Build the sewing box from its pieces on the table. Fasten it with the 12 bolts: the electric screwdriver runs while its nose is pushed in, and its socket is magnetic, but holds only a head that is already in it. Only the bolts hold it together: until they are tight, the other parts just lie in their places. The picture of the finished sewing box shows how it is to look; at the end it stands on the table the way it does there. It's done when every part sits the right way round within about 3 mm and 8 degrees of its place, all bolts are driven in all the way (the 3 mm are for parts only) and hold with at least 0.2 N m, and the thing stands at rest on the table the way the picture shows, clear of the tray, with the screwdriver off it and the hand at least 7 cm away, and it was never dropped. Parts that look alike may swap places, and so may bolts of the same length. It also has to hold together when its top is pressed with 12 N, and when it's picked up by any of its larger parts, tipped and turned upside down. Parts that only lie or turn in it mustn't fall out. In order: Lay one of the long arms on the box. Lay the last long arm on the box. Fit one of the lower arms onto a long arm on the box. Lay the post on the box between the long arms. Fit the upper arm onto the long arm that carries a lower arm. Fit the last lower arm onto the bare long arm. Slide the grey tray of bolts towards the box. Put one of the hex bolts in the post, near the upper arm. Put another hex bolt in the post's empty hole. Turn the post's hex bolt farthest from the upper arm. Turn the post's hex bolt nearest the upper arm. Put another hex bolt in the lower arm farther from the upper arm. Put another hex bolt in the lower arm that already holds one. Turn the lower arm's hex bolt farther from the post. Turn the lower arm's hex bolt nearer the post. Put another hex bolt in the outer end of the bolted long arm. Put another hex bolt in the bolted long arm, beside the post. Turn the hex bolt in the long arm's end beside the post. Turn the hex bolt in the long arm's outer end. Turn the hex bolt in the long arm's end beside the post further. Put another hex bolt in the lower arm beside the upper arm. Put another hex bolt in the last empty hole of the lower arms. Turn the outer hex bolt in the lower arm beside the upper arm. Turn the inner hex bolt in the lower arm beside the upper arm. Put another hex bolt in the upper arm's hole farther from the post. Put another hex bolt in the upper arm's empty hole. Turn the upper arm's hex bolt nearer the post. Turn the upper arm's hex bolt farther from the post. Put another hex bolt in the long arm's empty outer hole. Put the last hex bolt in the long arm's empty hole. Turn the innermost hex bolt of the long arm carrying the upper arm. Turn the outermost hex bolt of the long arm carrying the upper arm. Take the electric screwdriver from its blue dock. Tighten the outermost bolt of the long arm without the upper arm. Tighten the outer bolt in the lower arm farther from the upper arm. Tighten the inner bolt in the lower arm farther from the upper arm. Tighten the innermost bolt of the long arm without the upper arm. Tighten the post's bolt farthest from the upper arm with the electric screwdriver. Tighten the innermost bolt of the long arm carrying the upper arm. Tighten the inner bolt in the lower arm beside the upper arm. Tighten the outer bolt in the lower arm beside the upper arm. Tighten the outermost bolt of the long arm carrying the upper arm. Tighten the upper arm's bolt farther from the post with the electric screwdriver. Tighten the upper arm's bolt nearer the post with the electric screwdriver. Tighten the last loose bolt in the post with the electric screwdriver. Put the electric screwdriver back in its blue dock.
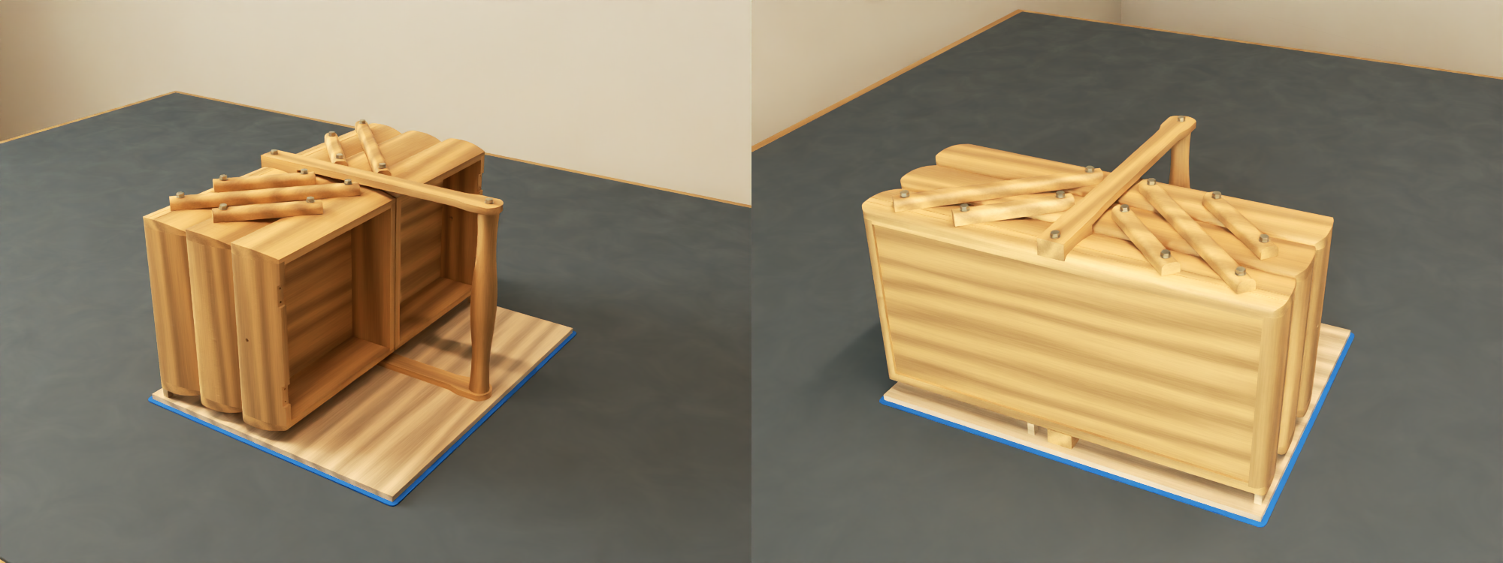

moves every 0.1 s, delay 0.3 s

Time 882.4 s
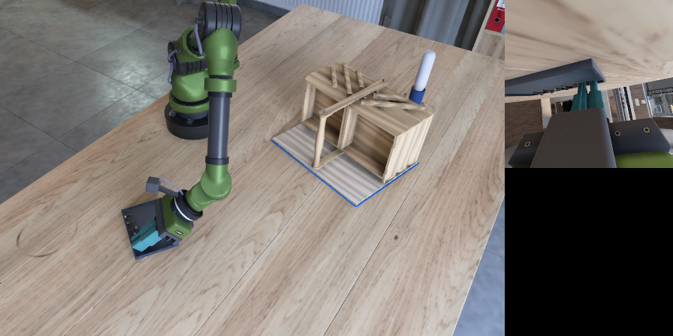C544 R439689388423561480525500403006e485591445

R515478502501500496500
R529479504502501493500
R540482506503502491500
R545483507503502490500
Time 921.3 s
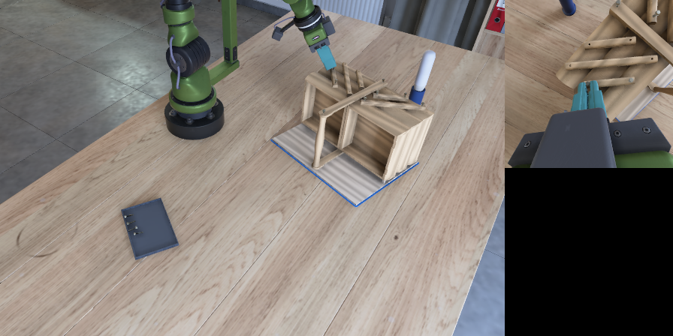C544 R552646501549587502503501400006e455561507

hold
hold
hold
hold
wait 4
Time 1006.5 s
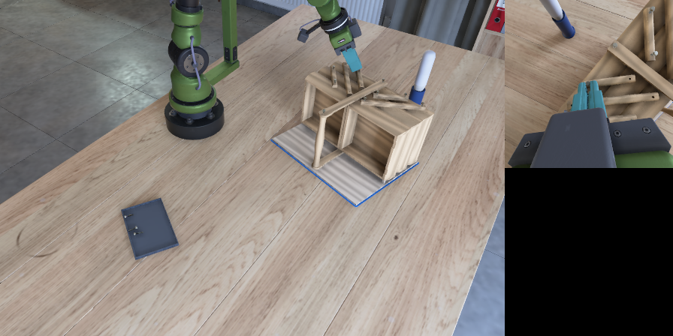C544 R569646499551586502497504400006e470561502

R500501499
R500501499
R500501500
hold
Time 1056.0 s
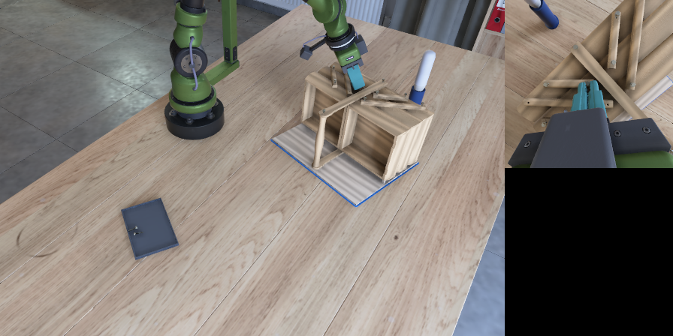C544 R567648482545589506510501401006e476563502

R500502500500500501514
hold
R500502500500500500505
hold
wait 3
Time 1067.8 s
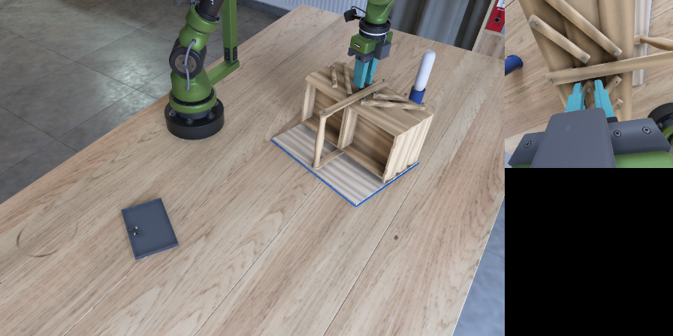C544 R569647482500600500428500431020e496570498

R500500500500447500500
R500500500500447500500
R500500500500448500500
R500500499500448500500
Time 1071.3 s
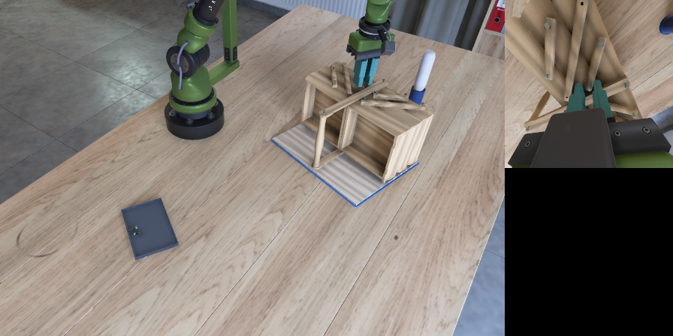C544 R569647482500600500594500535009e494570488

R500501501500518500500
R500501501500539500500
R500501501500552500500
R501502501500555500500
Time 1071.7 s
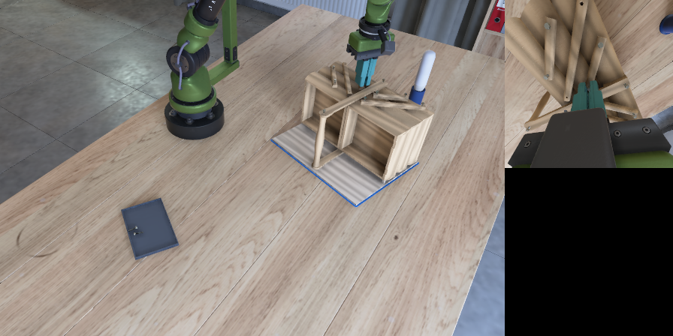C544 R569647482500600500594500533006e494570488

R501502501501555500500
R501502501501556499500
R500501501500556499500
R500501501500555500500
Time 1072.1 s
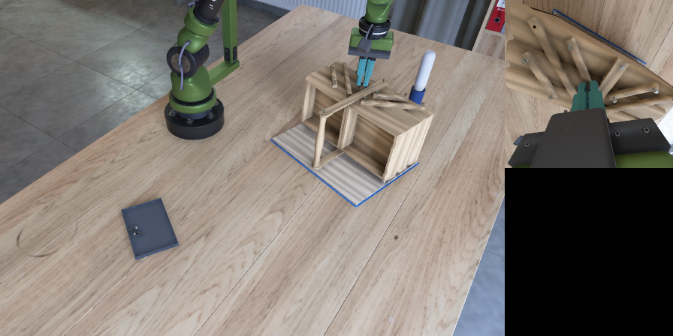C544 R569647482500600499595500468006e494570490

R501501501501555500500
R501501501501555499500
R501501501500555499500
R500501500500555499500e502500510
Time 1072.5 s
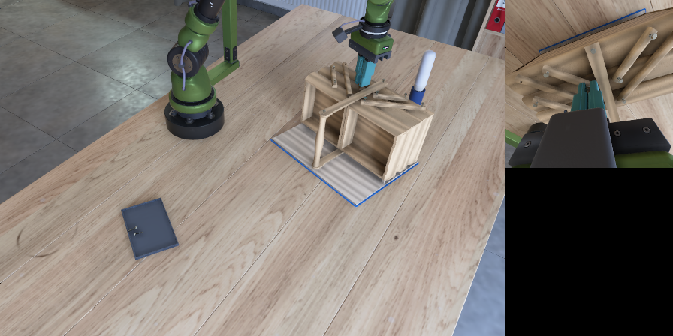C544 R569647482500600499541499409006e495570493

R500500500500555500500
R500499500500555500500
R500499500500556500500
R500499500500556499500
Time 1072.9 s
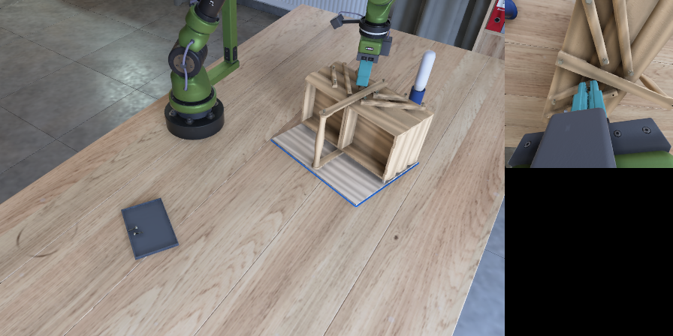C544 R569647482499600500462500408006e495570496

R500499500500555499500
R500499500500553500500
R500499500500537500500
R500499500500516500500
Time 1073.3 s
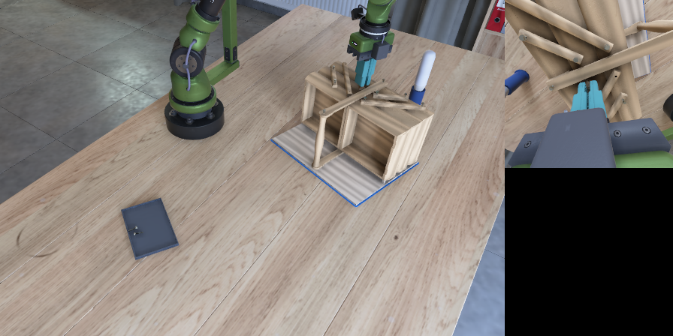C544 R569647482500600500406500465006e496570499

hold
hold
hold
hold
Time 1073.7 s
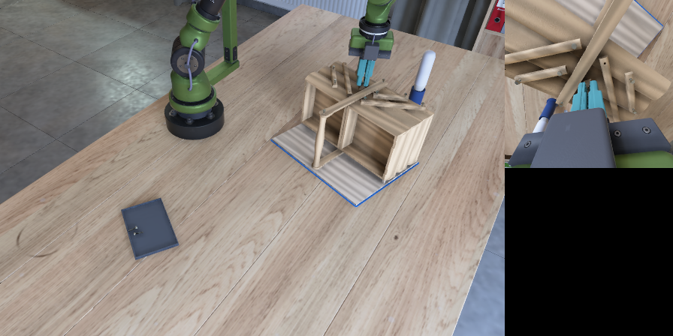C544 R569647482500600500402500517006e496570501

hold
hold
hold
R500498500
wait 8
R500498500500500500515
R500498500500500500514
hold
hold
hold
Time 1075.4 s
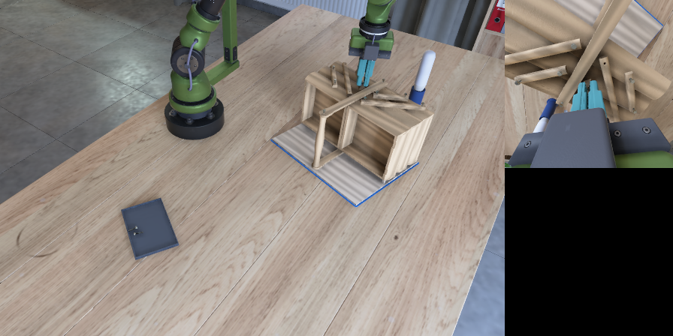C544 R569647482500600500402500517006e496570501

hold
hold
hold
hold
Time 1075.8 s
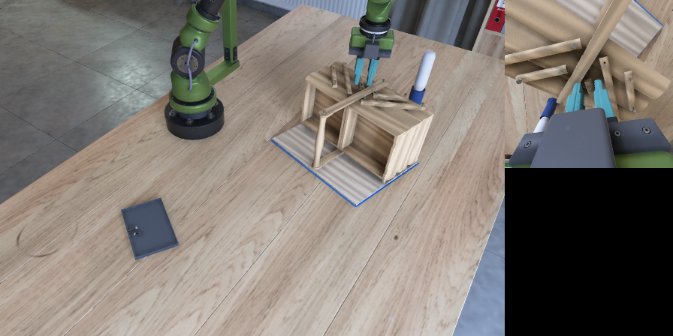C544 R570646482500600500402500517020e496570501

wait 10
R500498500
R500494500
R500491501500497500500
R500490504500493500500
R500493507500488500500
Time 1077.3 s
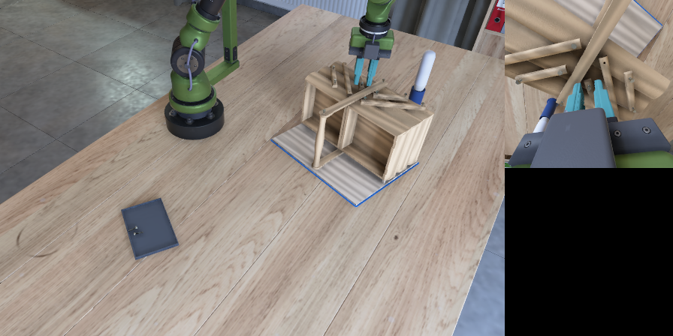C544 R569646482500600500402500517020e496570501

R500497509500485500500
R500500510500483500500
R500500512500483500500
R500500512500483500500
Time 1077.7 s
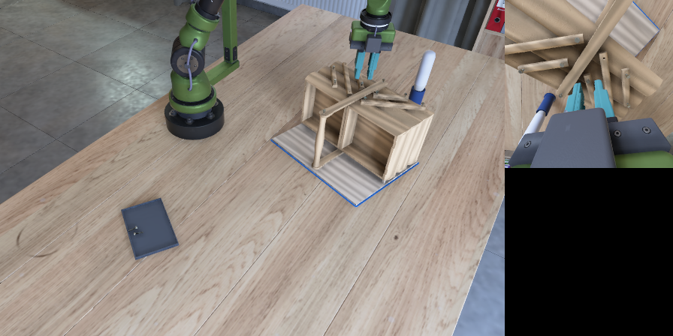C544 R569642484500600500400500508020e495570501

R501500511500483500500
R501501511500482500500
R501501511500482500500
R501500511500483501500
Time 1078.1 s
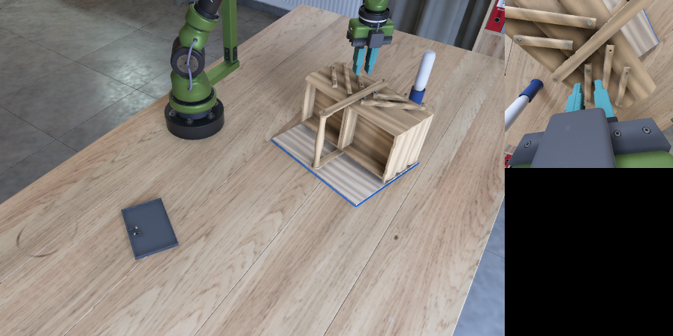C544 R569642489500600500402500483020e494569502

R502500511500483501500
R502501511501483500500
R501501511501483500500
R500502509500485500500
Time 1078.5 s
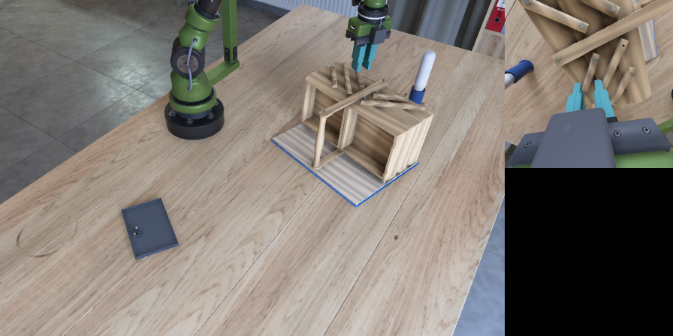C544 R570642493499600500409500458020e494569502

R501507507500487500500
R501510504500491500500
R500510502
R500506500500488499500
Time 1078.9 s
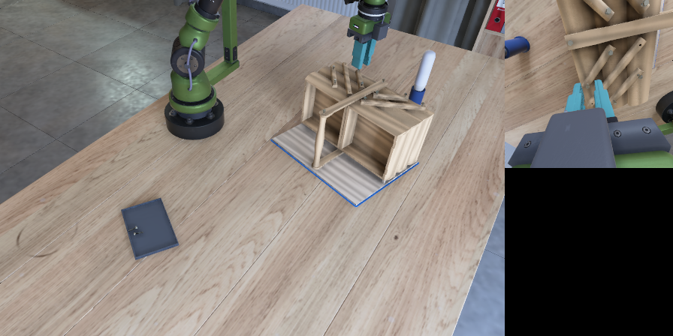C544 R570643498499600501423500437020e495569502

R500503500500469499500
R500500500500454500500
R500500500499449500500
R500500500499448500500
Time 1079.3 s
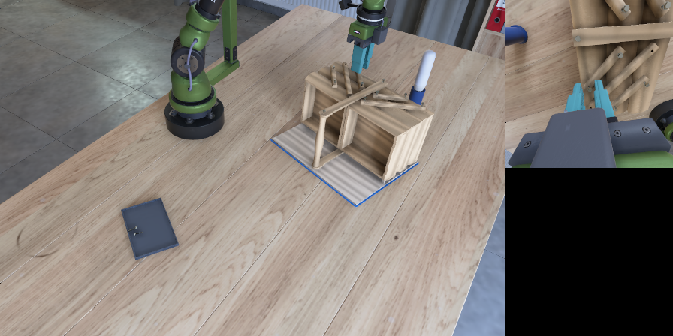C544 R571647499500600500432500426020e496570502

R500500500500448500500
R500500500500448501500
R500500500500449501500
R500500500500449500500
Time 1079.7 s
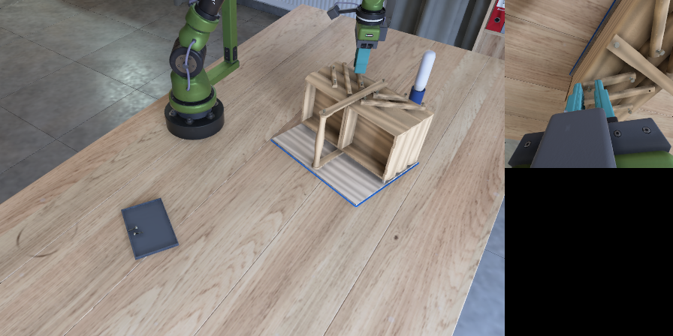C544 R571647499500600500497500400020e495570500

R500500499500448500500
R500500499500448500500
R500500500500448500500
R500500500500448500500
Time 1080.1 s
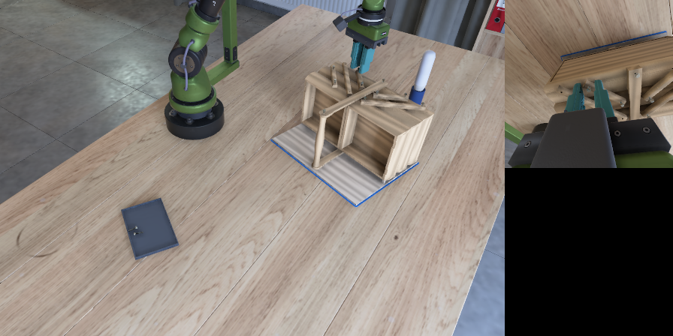C544 R571647499500600500567500426020e495570497

R500500500500448500500
R500500500500448500500
R500500500500448500500e500500498
R501500500500460500500
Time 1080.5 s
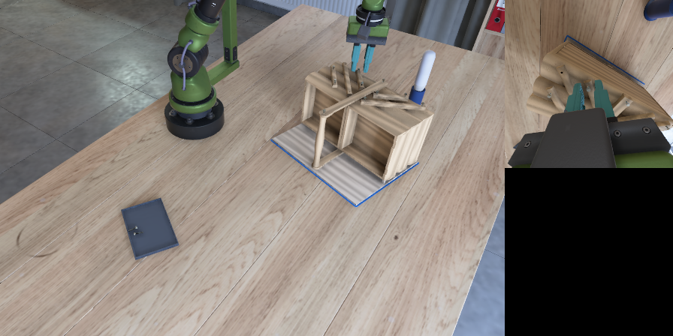C544 R571647499500600500600500493020e495570494

R501499501500480500500
R500500500
hold
hold
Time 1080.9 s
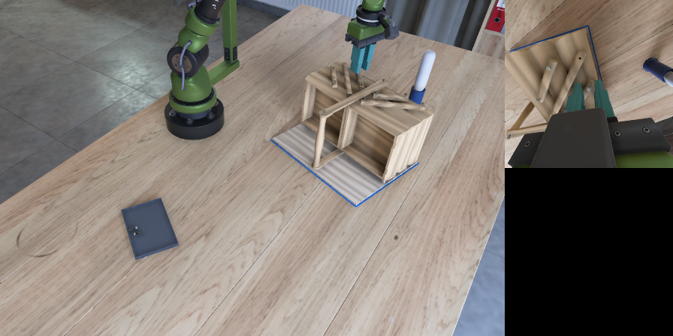C544 R571647499500600500580500560020e496570493

hold
hold
hold
hold
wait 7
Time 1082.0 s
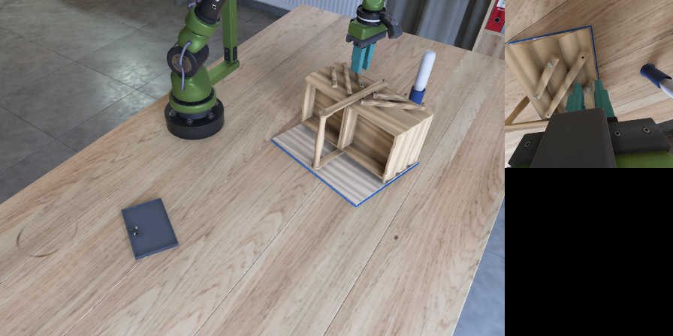C544 R571647499500600500578500563020e496570492

hold
R500500500500500499480
hold
R499499500500500500500
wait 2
R500500500
R500500500500501500500
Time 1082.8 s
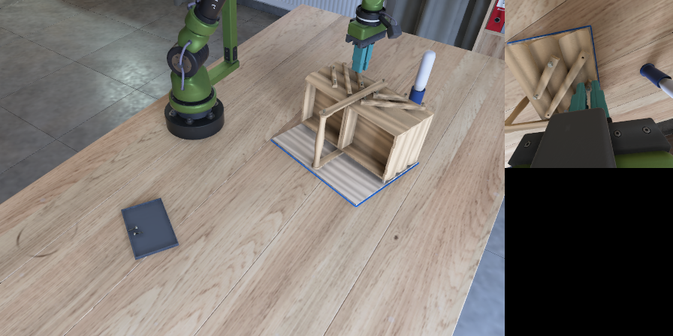C544 R571647499500600500578500563006e495570492

R500501500500515500500
R500501500500536500500
R500501500500549500500
R500501500500552500500
R500501500500553500500
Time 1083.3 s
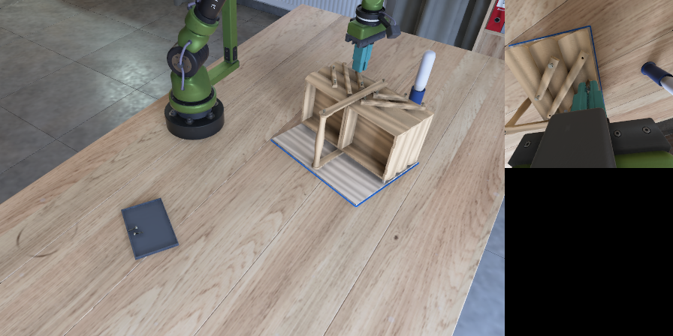C544 R570647499500600500583500556006e495570493

R500501500500553500500
R500501500500552500500
R500501500500552500500
R500501500500553500500
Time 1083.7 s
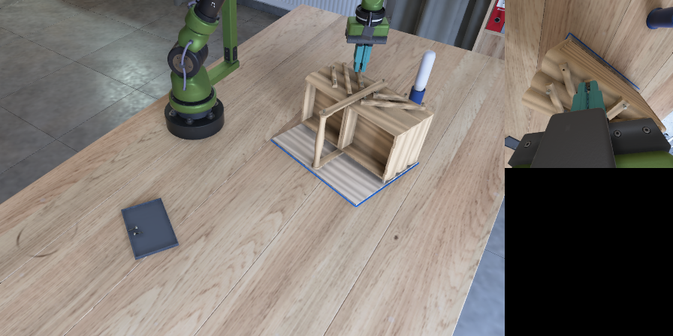C544 R570647499500600500599500485006e495570495

R500501500500553500500
R500501500500553500500
R500501500500553500500
R500501499500553500500
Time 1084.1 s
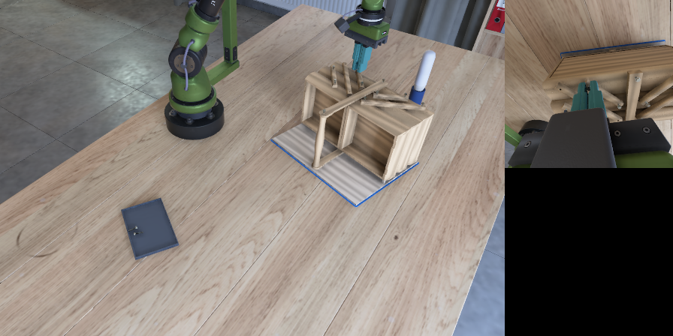C544 R570647499500600500560500420006e495570498

R500501500500552500500
R500501500500552500500
R500501499500553500500
R500501499500553500500
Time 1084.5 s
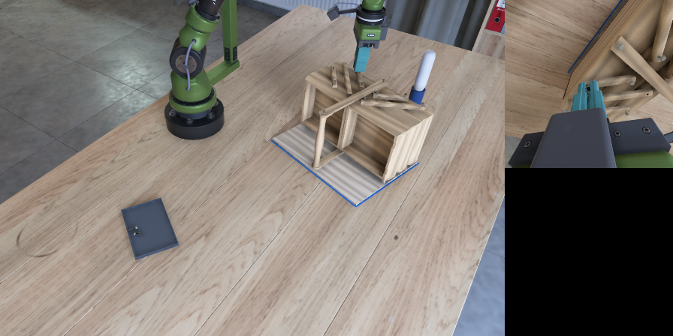C544 R570647499499600500486500401006e495570500

R500501499500553500500
R500501500500553500500
R500501500499552500500
R500501500499552500500
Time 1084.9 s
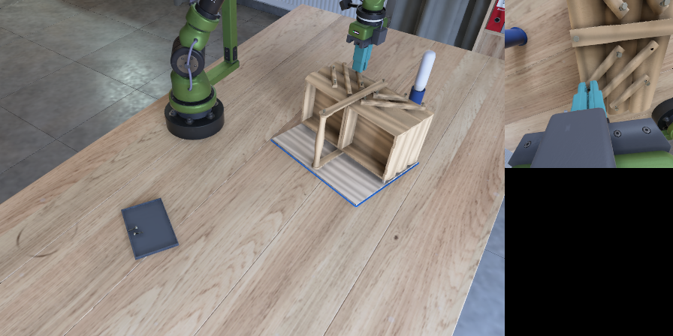C544 R570647499499600501421500439006e496570503

R500501500500553500500
R499501500500553500500
R499501500500552500500
R499501500500552500500
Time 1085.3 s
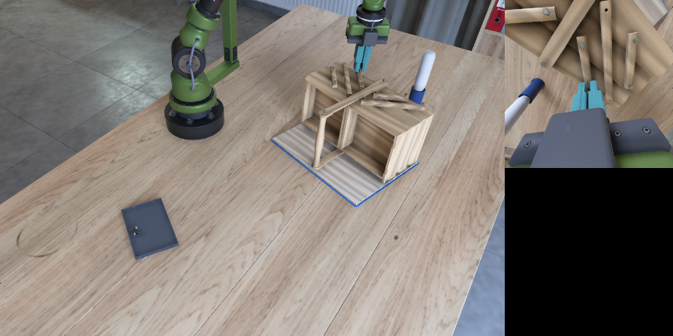C544 R571647499500600500401500512006e496570506

R499501500500553500500
R499501500500553500500
R499501500500552500515e500500501
R499501500500537500514
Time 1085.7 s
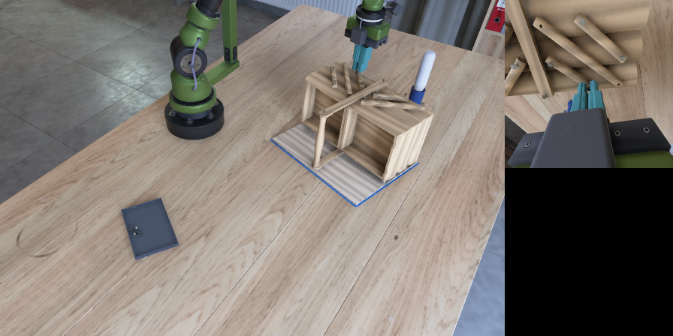C544 R571647499500600500437500578006e496570509

R499501500500517500500
hold
R500500500500499500500
R500499500500484500500
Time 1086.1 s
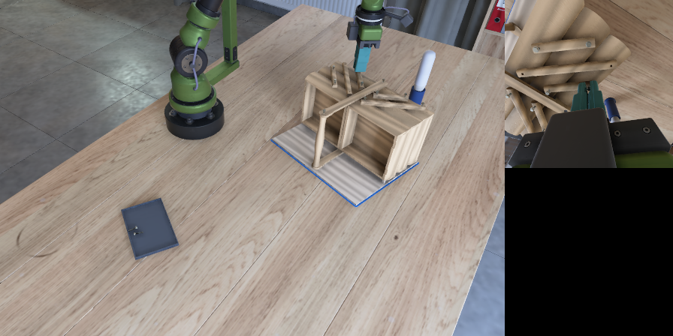C544 R571647499501600500502500600008e495570510

R500499500500463500500
R501499500500451501500
R501499500500448501500
R500500500500447500500
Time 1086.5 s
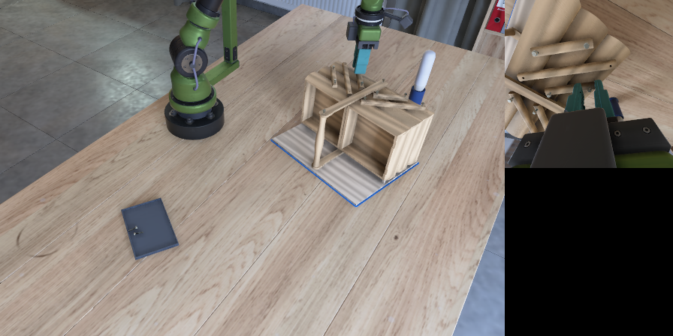C544 R570647499500600500497500600020e495570510

R499500500500447500500
R499500500500447500500
R500500500500448500500
R500500500500448500500
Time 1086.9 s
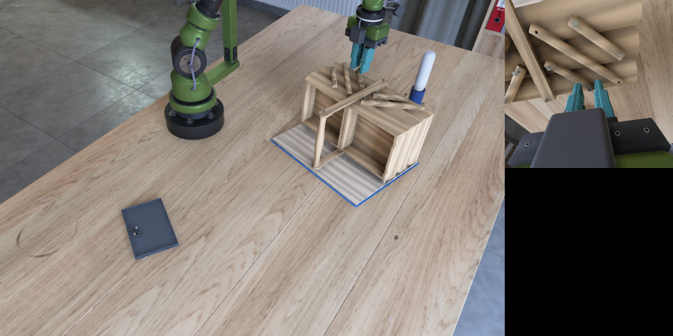C544 R570647499500600500430500571020e495570506

R500500500500447500500
R500500500500447500500
R500500500500448501500
R500500500500448501500
